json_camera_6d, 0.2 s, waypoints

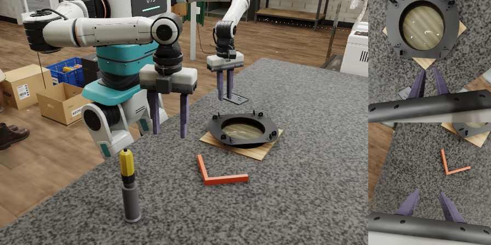R -37 20 839, 0 87 49, 96 13 -24, 62. L 159 -102 1274, 5 87 49, -94 20 -26, 24. Base. Camera 1400, 0 -87 -49
{"right": {"position": [-0.037, 0.020, 0.839], "rotation": [0.269, -0.472, 0.840, 0.963, 0.130, -0.235], "gripper": 0.062}, "left": {"position": [0.159, -0.102, 1.274], "rotation": [0.323, 0.452, -0.832, -0.945, 0.205, -0.256], "gripper": 0.024}, "base": [0.000, 0.000, 0.000]}

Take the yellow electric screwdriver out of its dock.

{"right": {"position": [-0.071, 0.017, 0.802], "rotation": [0.252, -0.474, 0.844, 0.968, 0.122, -0.221], "gripper": 0.062}, "left": {"position": [0.159, -0.102, 1.274], "rotation": [0.323, 0.452, -0.832, -0.945, 0.206, -0.255], "gripper": 0.024}, "base": [0.000, 0.000, 0.000]}
